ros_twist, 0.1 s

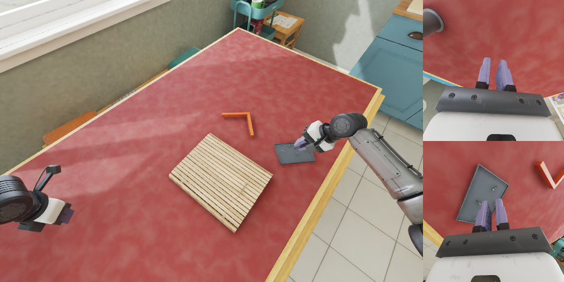R 589 -342 86, 16 41 -90, 62 67 41, 12. L 330 420 129, 0 0 -100, -15 -99 0, 16. Base. Head 0 58. Camera 229 0 679, 54 0 -84, 0 -100 0

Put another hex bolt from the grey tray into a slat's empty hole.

right_twist: {linear: {x: -0.007, y: -0.020, z: -0.037}, angular: {x: 1.05, y: 0.53, z: -1.33}}
right_gripper: {position: 0.012}
left_twist: {linear: {x: 0.000, y: 0.000, z: 0.000}, angular: {x: 0.00, y: 0.00, z: 0.00}}
left_gripper: {position: 0.016}
cmd_vel: {linear: {x: 0.000, y: 0.000}, angular: {z: 0.00}}
head: {pan: 0.00, tilt: 0.00}
